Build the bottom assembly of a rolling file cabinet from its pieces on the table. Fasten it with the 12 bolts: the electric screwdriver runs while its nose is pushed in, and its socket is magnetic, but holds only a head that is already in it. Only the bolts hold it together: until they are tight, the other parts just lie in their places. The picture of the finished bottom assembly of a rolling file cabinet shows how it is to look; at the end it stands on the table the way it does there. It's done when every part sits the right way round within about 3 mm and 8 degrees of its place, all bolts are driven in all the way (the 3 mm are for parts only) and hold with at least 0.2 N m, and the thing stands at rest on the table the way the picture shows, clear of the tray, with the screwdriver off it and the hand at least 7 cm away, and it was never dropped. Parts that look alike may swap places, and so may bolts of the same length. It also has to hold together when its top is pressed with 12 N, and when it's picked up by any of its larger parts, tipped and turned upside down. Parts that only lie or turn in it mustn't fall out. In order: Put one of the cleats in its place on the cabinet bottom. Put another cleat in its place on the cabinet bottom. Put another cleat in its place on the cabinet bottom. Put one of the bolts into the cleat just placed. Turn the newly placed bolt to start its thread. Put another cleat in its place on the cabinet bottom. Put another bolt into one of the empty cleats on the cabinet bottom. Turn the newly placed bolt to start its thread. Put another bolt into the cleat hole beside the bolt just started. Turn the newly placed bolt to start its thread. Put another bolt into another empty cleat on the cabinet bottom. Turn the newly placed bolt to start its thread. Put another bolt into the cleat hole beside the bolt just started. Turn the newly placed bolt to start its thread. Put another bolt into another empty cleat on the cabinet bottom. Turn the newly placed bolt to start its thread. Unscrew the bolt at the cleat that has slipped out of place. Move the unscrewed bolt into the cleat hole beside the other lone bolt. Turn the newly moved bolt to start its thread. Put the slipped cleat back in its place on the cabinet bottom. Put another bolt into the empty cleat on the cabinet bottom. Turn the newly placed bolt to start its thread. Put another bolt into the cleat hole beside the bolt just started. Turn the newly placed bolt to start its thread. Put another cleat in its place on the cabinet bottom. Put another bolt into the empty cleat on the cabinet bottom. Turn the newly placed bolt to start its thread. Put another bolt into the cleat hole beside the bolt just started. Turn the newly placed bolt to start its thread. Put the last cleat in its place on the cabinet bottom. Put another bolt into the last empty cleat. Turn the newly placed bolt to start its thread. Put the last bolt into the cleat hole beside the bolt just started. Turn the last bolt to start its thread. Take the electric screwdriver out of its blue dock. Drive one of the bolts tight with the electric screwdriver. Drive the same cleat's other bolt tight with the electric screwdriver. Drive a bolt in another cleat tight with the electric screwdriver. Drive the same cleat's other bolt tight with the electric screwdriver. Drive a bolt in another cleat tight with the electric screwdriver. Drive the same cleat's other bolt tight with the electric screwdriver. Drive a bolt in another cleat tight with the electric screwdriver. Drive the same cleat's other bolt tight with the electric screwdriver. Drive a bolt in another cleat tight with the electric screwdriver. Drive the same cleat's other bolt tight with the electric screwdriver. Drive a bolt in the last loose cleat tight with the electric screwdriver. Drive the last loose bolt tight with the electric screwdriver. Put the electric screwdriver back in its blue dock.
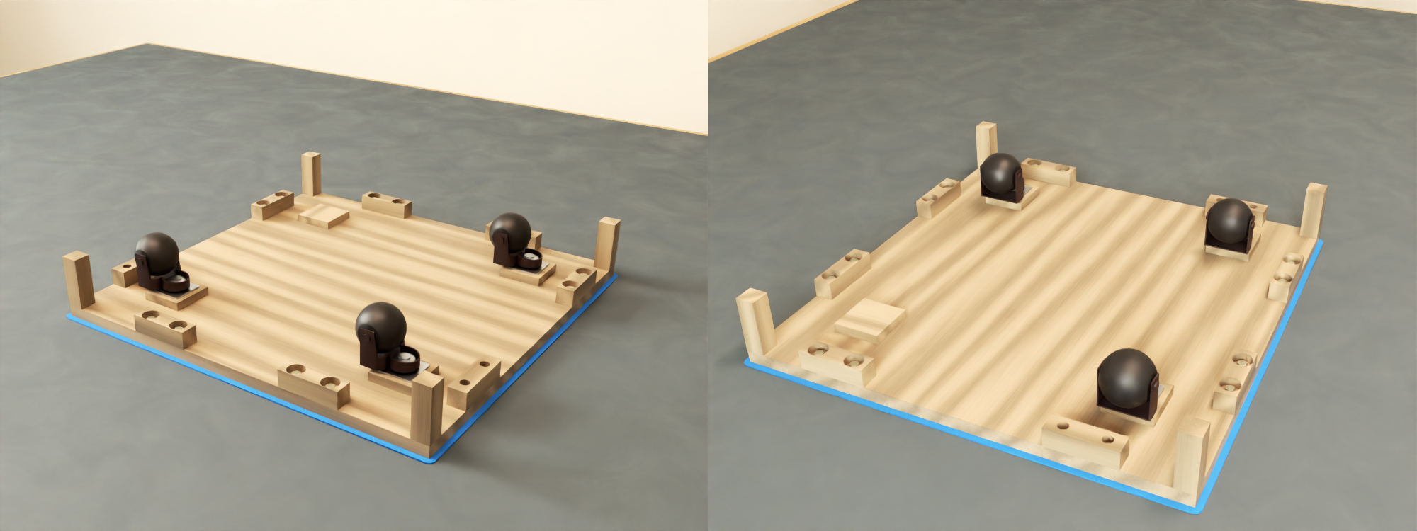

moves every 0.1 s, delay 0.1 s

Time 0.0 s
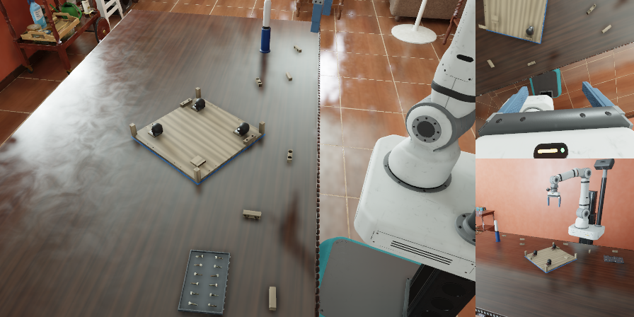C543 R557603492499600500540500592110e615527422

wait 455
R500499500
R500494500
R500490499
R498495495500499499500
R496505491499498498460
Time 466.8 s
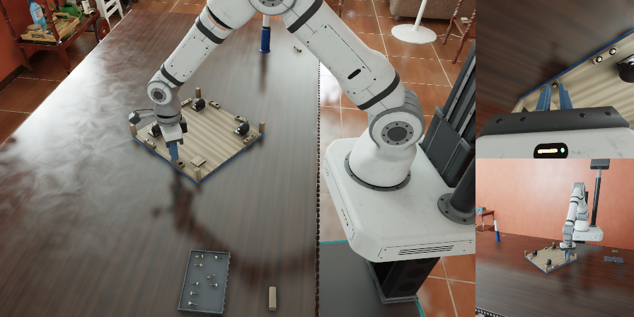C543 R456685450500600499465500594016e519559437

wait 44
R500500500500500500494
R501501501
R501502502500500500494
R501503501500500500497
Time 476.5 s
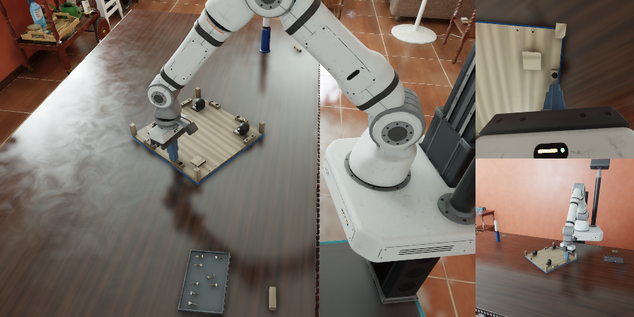C543 R455687451499600501432500426000e518560437

R500503500500553500500
R500503500500553500500
R501503500499553499500
R501503500499554499500
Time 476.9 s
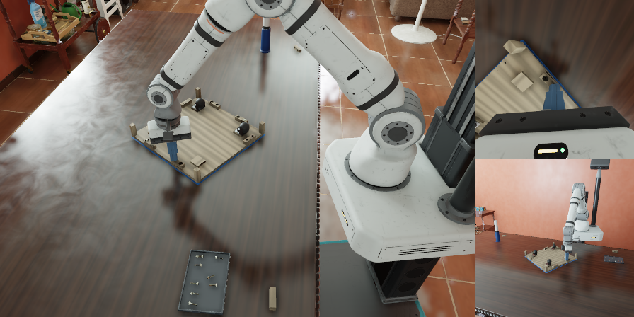C543 R455687451500600500400500495000e518561437

R501503500500554500500
R500503500500553500500
R501503500500553500500
R501503500500553499500
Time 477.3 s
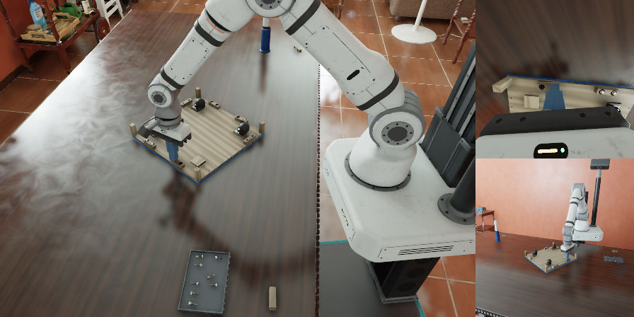C543 R455687451499600500425500567000e518560437

R501502499500553499500
R500502500500553500500
R500503500500553500500
R500503500500553500500
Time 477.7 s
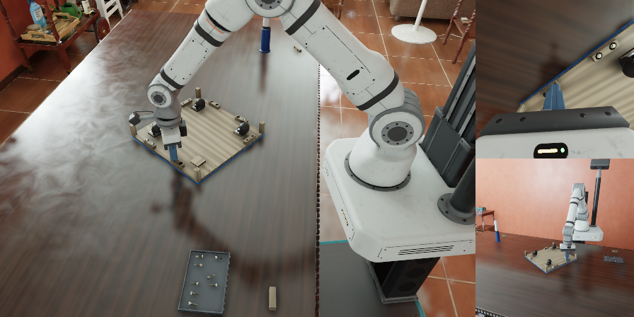C543 R455687450499600500493500600000e518560437

R501503500499553500500
R501503500499553500500
R501503500500553500500
R500503500500553499500
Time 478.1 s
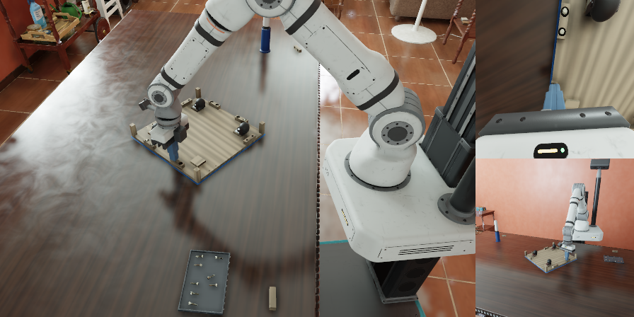C543 R456687450499600500565501576000e518560437

R500503500500553500500
R500503500500553500500
R500503500500553500500
R500503500500553500500
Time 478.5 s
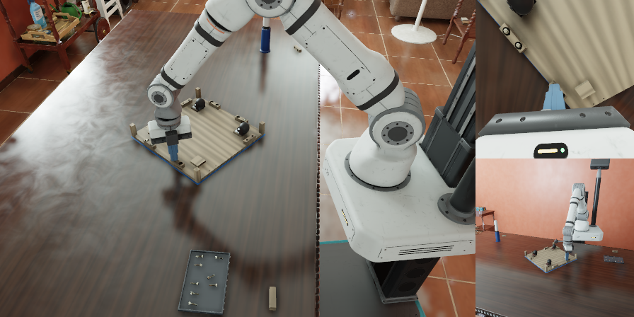C543 R455687450499600500600501509000e518560437

R500503500500553500500
R500503500500554500500
R500503501500554500500
R500503501500553500500
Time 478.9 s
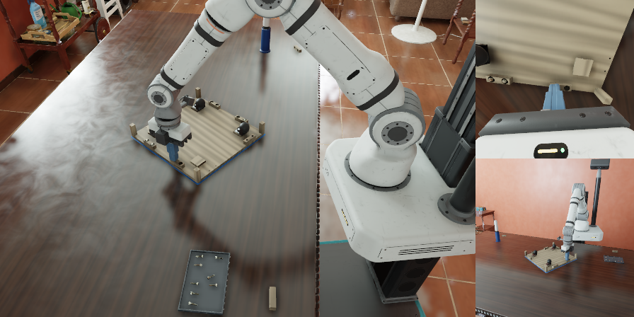C543 R455687450499600500577501436000e518560437

R500503501500553500500
R501503501500553500500
R501503501500550500500
R501503501500532500500
